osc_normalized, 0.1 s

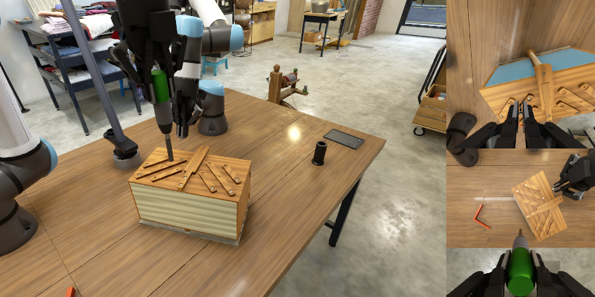R 473 -81 461, 1 0 -100, 0 100 0, 31. L 318 63 249, 9 -29 -95, 97 24 2, 6. Camera 854 -306 619, -58 58 -57, 72 70 -3

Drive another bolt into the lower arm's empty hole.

[0.000, 0.000, 0.000, 0.000, 0.000, 0.000, 0.50, -0.023, -0.065, -0.040, -0.030, 0.001, 0.008, 0.88]
